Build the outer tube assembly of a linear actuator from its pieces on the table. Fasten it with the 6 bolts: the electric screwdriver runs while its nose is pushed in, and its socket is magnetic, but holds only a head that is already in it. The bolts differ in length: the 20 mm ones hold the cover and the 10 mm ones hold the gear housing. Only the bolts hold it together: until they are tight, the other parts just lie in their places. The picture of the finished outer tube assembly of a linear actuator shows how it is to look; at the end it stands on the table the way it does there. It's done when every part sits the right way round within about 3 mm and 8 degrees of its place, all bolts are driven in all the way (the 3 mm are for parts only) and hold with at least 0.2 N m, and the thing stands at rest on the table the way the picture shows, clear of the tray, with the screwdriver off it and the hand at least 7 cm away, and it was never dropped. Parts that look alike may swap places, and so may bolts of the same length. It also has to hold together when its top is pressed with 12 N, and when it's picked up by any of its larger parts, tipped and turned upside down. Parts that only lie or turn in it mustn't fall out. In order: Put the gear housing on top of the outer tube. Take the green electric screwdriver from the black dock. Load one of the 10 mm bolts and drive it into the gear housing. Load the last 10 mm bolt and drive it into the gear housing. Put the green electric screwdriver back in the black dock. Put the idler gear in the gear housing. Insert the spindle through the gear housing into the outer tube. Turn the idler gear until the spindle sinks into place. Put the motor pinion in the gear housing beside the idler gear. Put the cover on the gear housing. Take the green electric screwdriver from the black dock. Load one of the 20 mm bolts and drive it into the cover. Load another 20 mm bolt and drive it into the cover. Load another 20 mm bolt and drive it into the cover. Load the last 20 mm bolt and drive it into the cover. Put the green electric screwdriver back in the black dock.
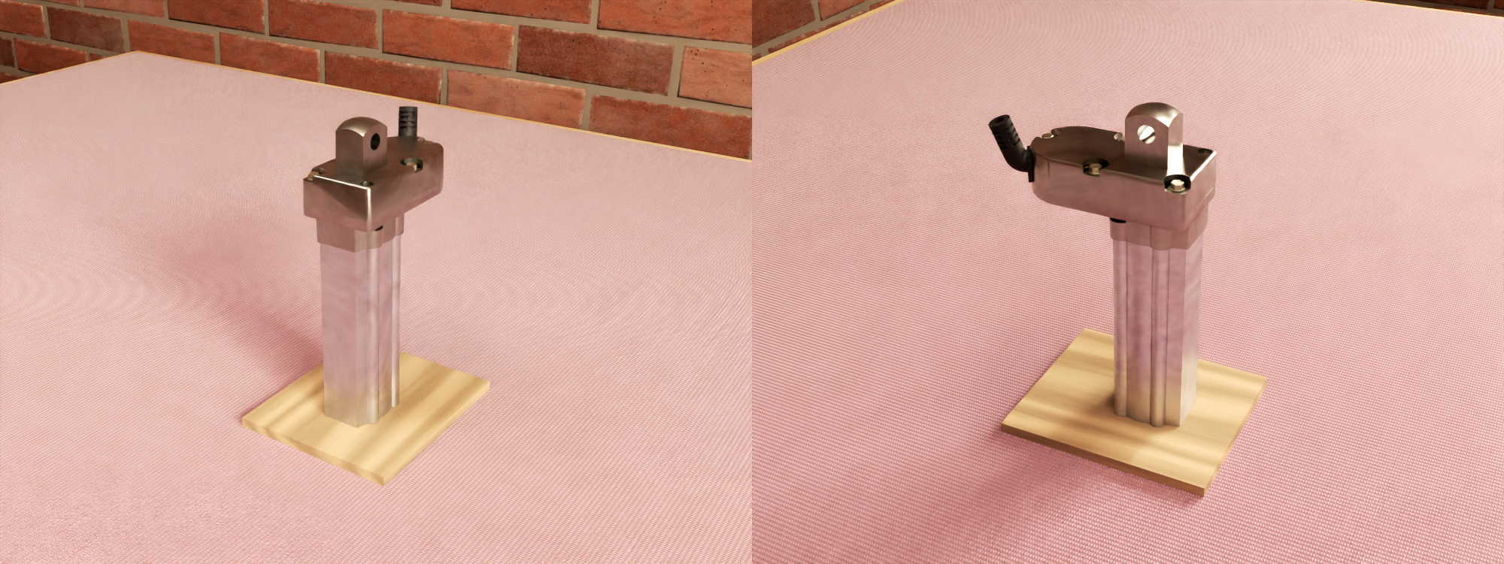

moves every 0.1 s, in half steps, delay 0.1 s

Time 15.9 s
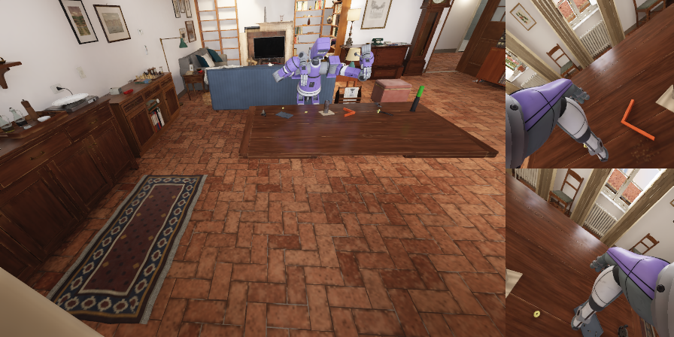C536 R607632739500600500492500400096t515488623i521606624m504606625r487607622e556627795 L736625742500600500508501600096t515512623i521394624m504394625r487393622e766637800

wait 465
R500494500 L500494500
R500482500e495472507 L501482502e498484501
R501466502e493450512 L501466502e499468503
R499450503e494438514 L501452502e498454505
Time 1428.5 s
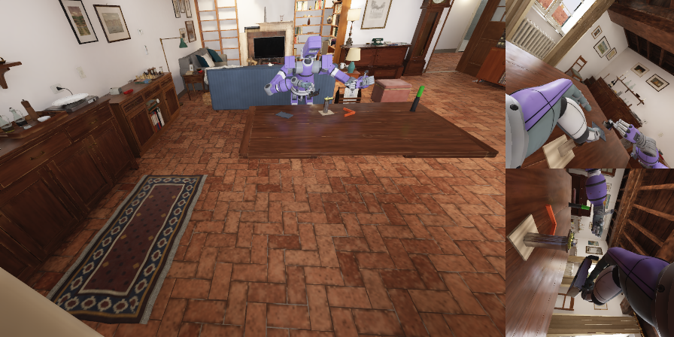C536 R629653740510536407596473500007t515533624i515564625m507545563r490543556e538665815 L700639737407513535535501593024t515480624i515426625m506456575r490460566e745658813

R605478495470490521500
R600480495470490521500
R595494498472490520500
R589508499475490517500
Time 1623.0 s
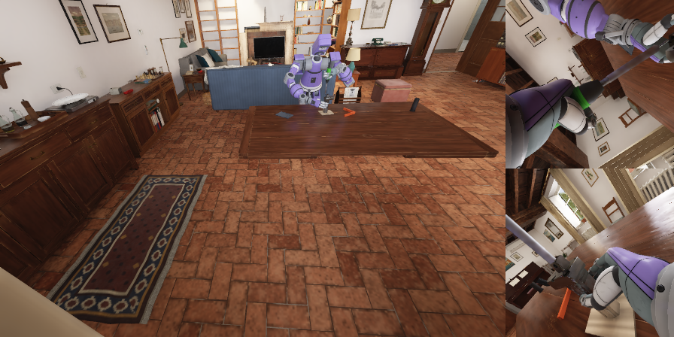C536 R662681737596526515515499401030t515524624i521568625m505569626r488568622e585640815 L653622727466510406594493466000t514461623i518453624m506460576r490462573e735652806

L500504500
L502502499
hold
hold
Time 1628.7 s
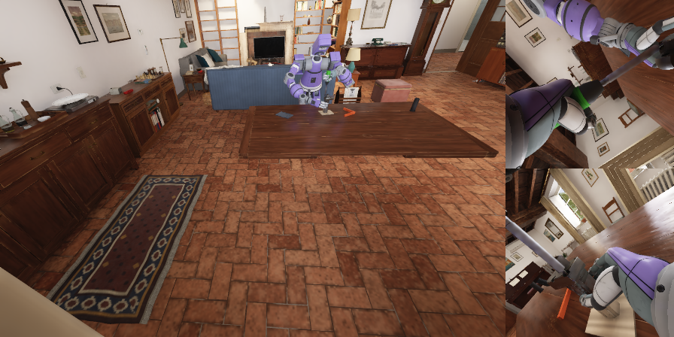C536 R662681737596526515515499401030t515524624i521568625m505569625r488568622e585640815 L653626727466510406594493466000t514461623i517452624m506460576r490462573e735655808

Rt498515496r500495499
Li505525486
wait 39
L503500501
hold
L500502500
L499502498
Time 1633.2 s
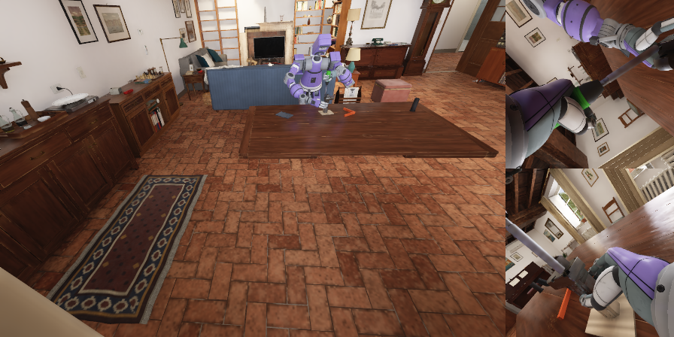C536 R662681737596526515515499401030t515524624i521568625m505569625r488568622e585640815 L653627727466510406594493466000t514461623i518453624m506460576r490462573e735655808

L502502499
hold
L501500502
L499500503
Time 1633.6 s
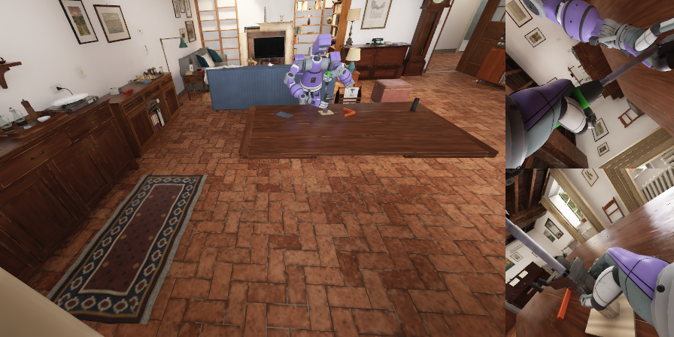C536 R662681737596526515515499401030t515524624i521568625m505569625r488568622e585640815 L653627727466510406594493466000t514461623i518453624m506460576r490462573e736655808

L499500503
L498500501
L497502499
hold
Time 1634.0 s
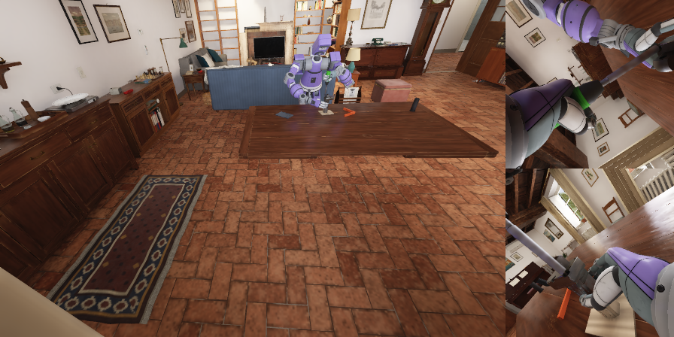C536 R662681737596526515515499401030t515524624i521568625m505569625r488568622e585640815 L653627727466510406594493466000t514461623i518453624m506460576r490462573e736655808

L498500496
hold
L501500497
L504500498
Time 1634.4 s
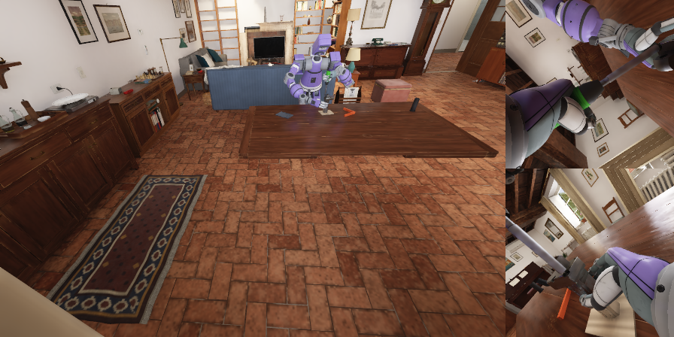C536 R662681737596526515515499401030t515524624i521568625m505569625r488568622e585640815 L653627727466511406594492465000t514461623i518453624m506460576r490462573e735655808

L504498498
L504498500
L504500503
L502500504
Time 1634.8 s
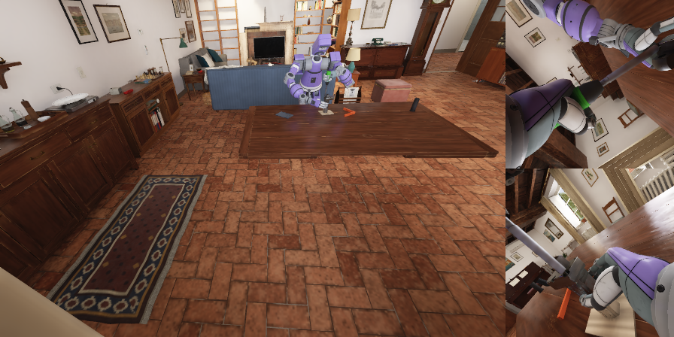C536 R662681737596525515515499401030t515524624i521568625m505569625r488568622e585640815 L654627727466510406594493466000t514461623i518453624m506460576r490462573e735655808

Rt499516497 L500500504
L497500504
L496500502
Rt499516496 L493500499
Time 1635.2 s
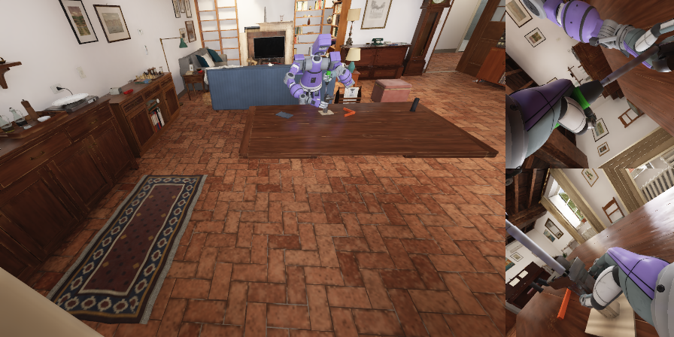C536 R662681737596526515515499401030t515524624i521568625m505569625r488568622e585640815 L653627727466510406594493466000t514461623i518453624m506460576r490462573e736656808

hold
L501500497
hold
L504500498
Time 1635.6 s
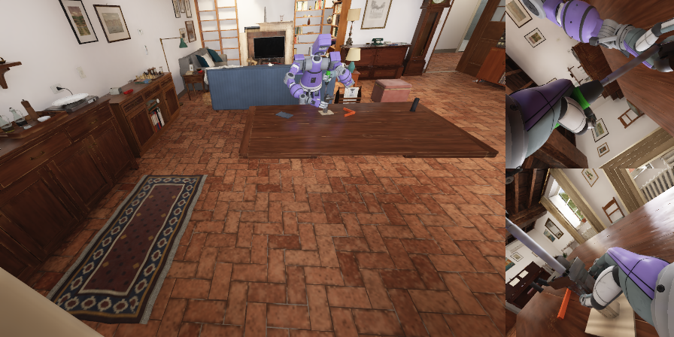C536 R662681737596526515516499401030t515524624i521568625m505569625r488568622e585640815 L653627727466510406594492466000t514461623i518453624m506460576r490462573e735655808

hold
Rm499498500
hold
Le511490499
Rm500497499
hold
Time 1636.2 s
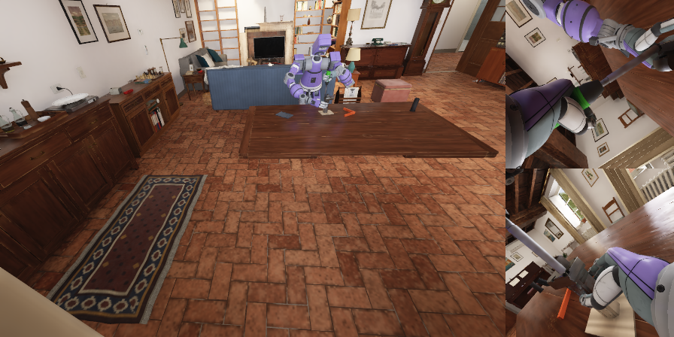C536 R662681737596526515516499401030t515524624i521568625m504569626r488568622e585640815 L653627727466510406594493466000t514461623i518453624m506460576r490462573e736655808

Rt498516496
hold
L500502500
L500504500
L500506500
L500508500
L499508498
L499508498
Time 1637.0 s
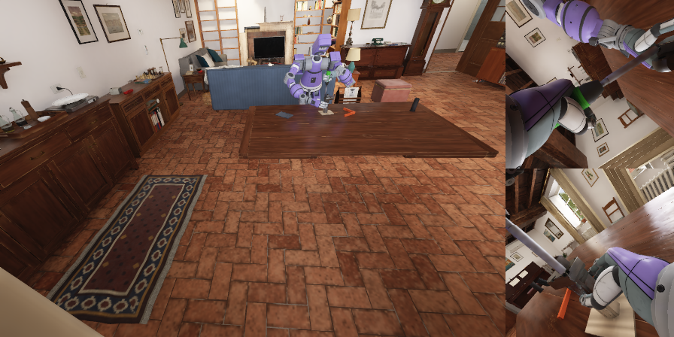C536 R662681737596526515515499401030t515524624i521568625m504569626r488568622e585640815 L653627727466510406594493466000t514461623i518453624m506460576r490462573e737654808

hold
L500508500
hold
hold
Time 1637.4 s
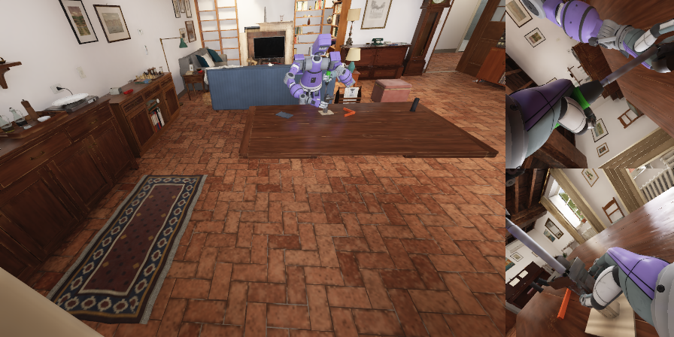C536 R662681737596526515515499401030t515524624i521568625m504569626r488568622e585640815 L653628727466511406594493465000t514461623i518453624m506460576r490462573e737654808

L499508498
hold
L500508500i505524487
L500508500
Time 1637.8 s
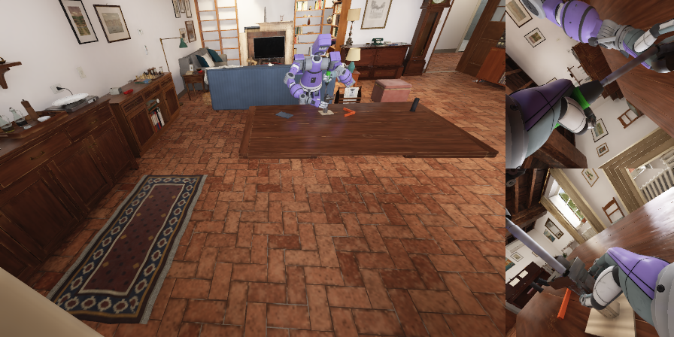C536 R662681737596526515515499401030t515524624i521568625m504569626r488568622e585640815 L653628727466511406594493465000t514461623i518453624m506460576r490462573e737654808

hold
hold
L500510500
Li505525486
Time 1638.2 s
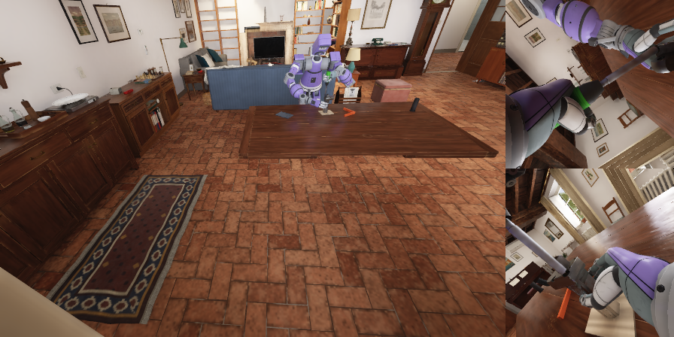C536 R662681737596526515515499401030t515524624i521568625m504569626r488568622e585640815 L653628727466511406594493466000t514461623i517452624m506460576r490462573e737654808

hold
hold
hold
hold
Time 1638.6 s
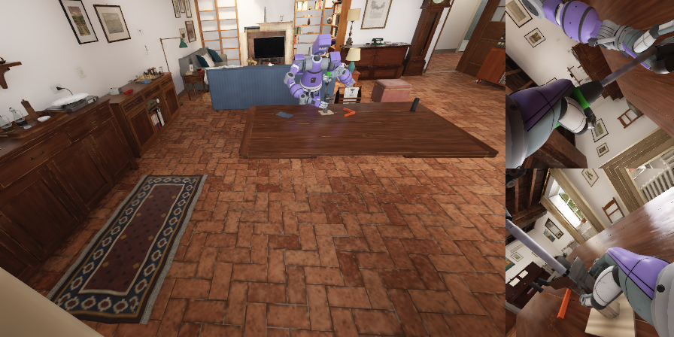C536 R662681737596526515515499401030t515524624i521568625m504569626r488568622e585640815 L653628727466511406594493466000t514461623i518453624m506460576r490462573e737654808

hold
L499510498
Rt497516496
hold
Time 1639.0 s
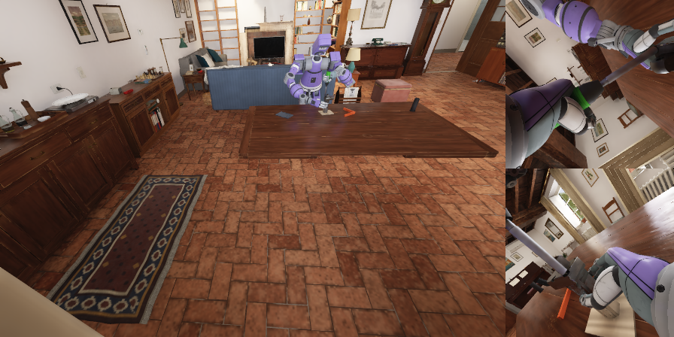C536 R662681737596526515515499401030t515524624i521568625m504569626r488568622e585640815 L653628727466511406594493466000t514461623i518453624m506460576r490462573e737655808

hold
hold
hold
hold
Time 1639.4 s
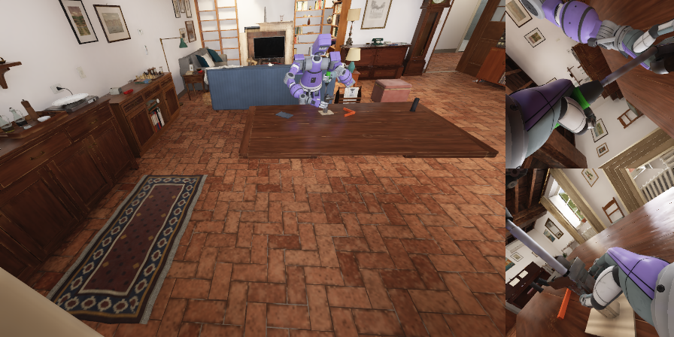C536 R662681737596526515515499401030t515524624i521568625m504569626r488568622e585640815 L653628727466511406594492466000t514461623i518453624m506460576r490462573e737655808

hold
L500510500
hold
hold
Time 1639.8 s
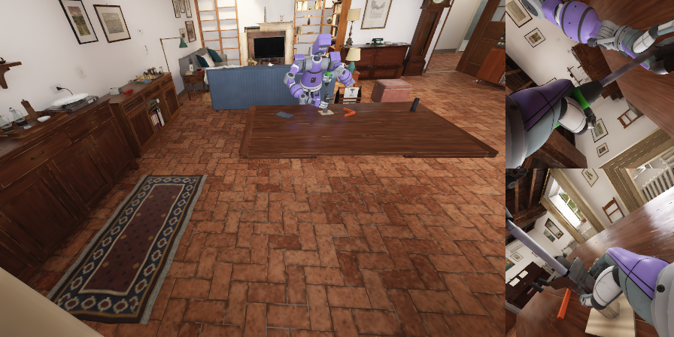C536 R662681737596526515515499401030t515524624i521568625m504569626r488568622e585640815 L653629727466511406594492466000t514461623i518453624m506460576r490462573e737655808

hold
hold
hold
hold
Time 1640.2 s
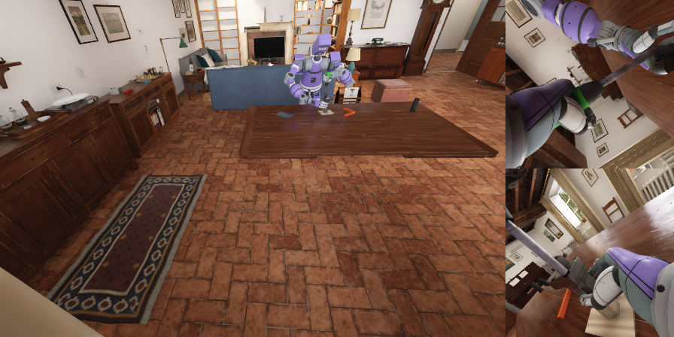C536 R662681737596526515515499401030t515524624i521568625m504569626r488568622e585640815 L653629727466511406594492466000t514461623i518453624m506460576r490462573e737655808

hold
L501510497
hold
hold
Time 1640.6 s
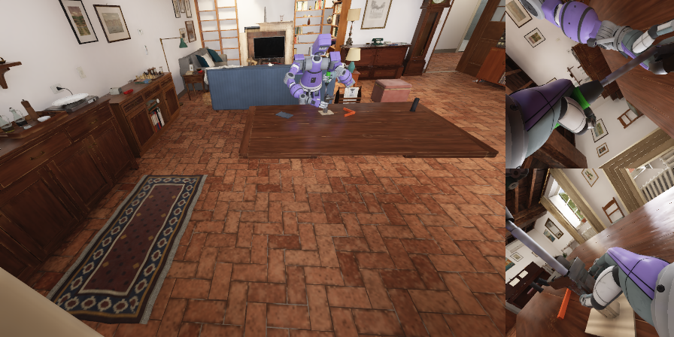C536 R662681737596526515515499401030t515524624i521568625m504569626r488568622e585640815 L653629727466511406594493465000t514461623i518453624m506460576r490462573e737655808

Rm501497499 L500508500
hold
L500510500
hold
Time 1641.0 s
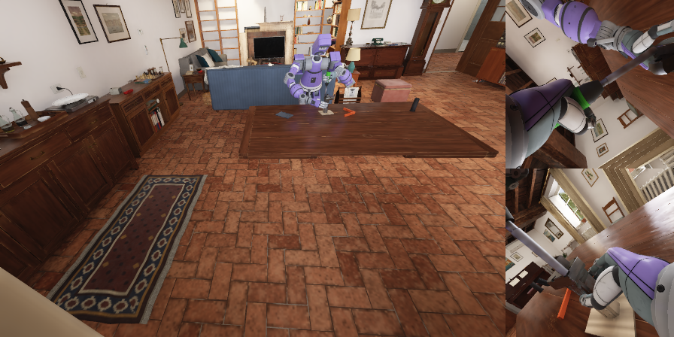C536 R662681737596526515515499401030t515524624i521568625m504569626r488568622e585640815 L653629727466511406594493466000t514461623i518453624m506460576r490462573e737655808

hold
hold
hold
hold
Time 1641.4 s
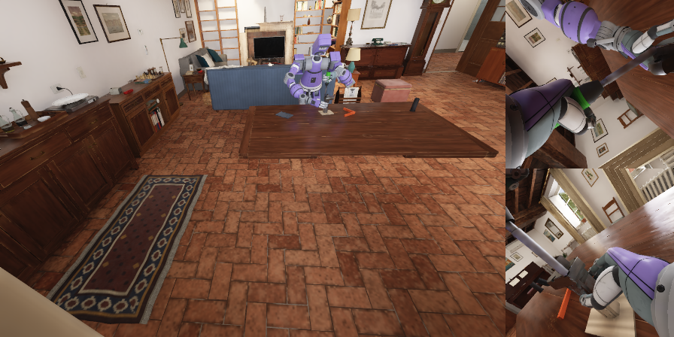C536 R662681737596526515515499401030t515524624i521568625m505569626r488568622e585640815 L653629727466511406594492466000t514461623i518453624m506460576r490462573e737655808

hold
Rt498516496 L499510498
hold
hold
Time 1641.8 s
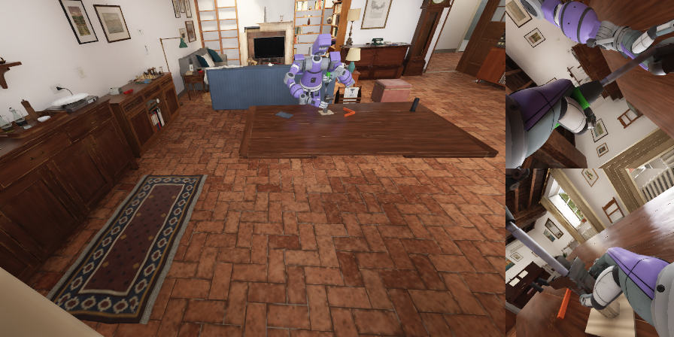C536 R662681737596526515515499401030t515524624i521568625m505569626r488568622e585640815 L653629727466511406594493466000t514461623i518453624m506460576r490462573e737655808

hold
hold
hold
hold
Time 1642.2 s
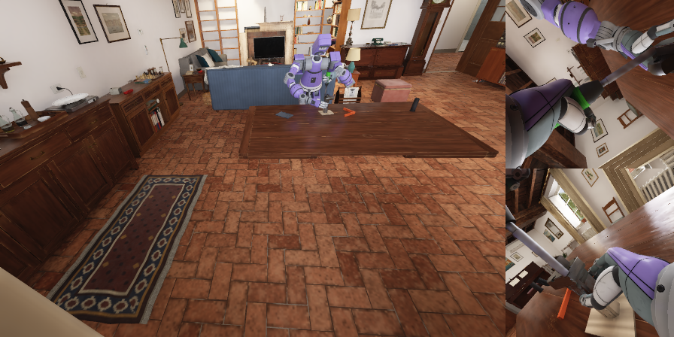C536 R662681737596526515515499401030t515524624i521568625m505569626r488568622e585640815 L653629727466511406594492465000t514461623i518453624m506460576r490462573e737655808

L500510500
hold
Li505524487
hold
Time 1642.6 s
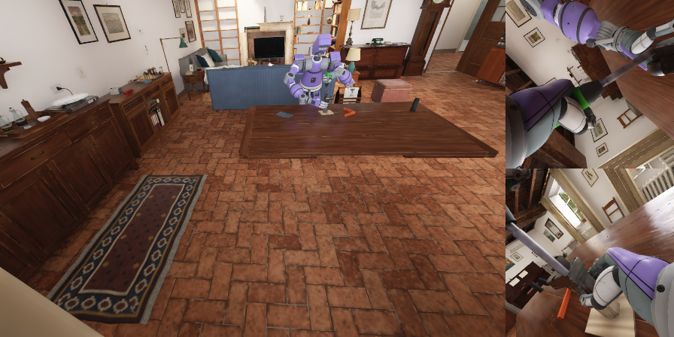C536 R662681737596526515515499401030t515524624i521568625m505569626r488568622e585640815 L653630727467511406594492466000t514461623i518453624m506460576r490462573e737655808

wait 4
Li505525486
hold
Le512496501
hold
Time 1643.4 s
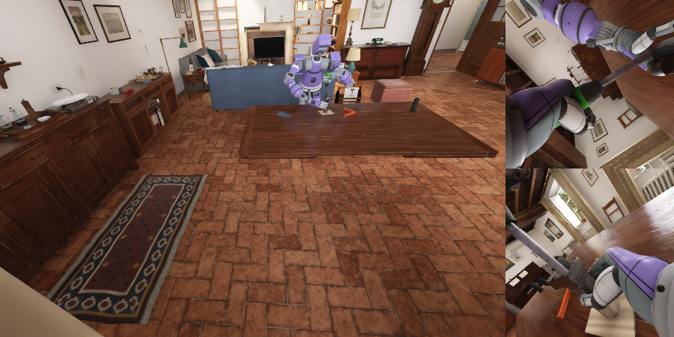C536 R662681737596526515515499401030t515524624i521568625m505569626r488568622e585640815 L653630727466511406594492466000t514461623i518453624m506460576r490462573e737655808

hold
hold
hold
L501504497
L502500499
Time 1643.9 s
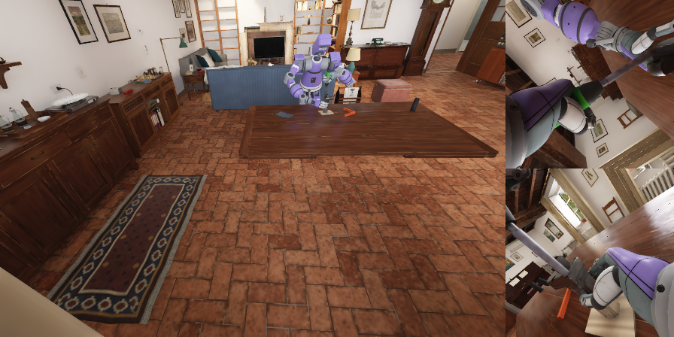C536 R662681737596526515515499401030t515524624i521568625m505569626r488568622e585640815 L653630727466511406594493465000t514461623i518453624m506460576r490462573e738654808

L500496500
L500490500
L500478500
L500462500
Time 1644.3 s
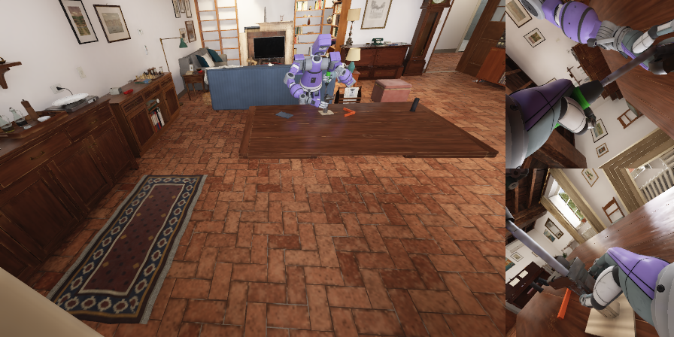C536 R662681737596525515515499401030t515524624i521568625m505569626r488568622e585640815 L653629727466511406594492465000t514461623i518453624m506460576r490462573e738653808

Rm500498500 L500442500
L501436497
L502430499
Rt499517495 L500432500
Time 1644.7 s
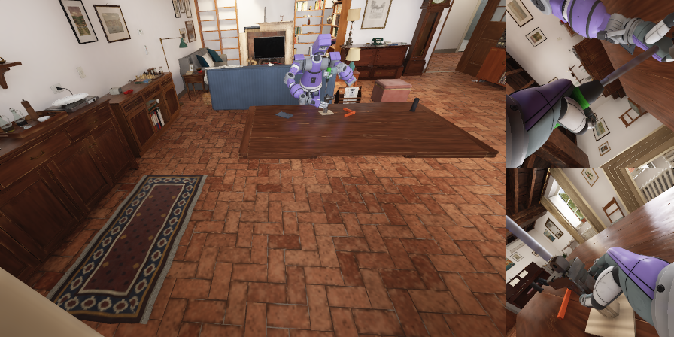C536 R662681737596526515515499401030t515524624i521568625m505569626r488568622e585640815 L653618727466510406594493466000t514461623i518453624m506460576r490462573e737648805

R500504500 L498448501
L500464500
L500482500
hold
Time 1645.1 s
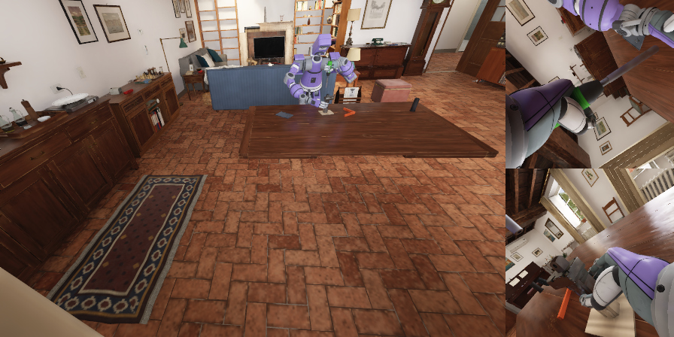C536 R662681737596526515515499401030t515524624i521568625m505569626r488568622e585640815 L653607727466510406594493466000t514461623i518453624m506460576r490462573e735641802

L500500500
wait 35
Rt498516496
hold
hold
hold
hold
hold
hold
hold
hold
hold
hold
hold
hold
hold
hold
Rt499516496
hold
hold
hold
hold
hold
hold
Rm499497499
hold
hold
hold
hold
Rt498516496
R500506500t499513497i499493498m500498499r501496499
Rt499505499i500497499m500499500r500498500
Rt500499500i500501500m500501500r500501500
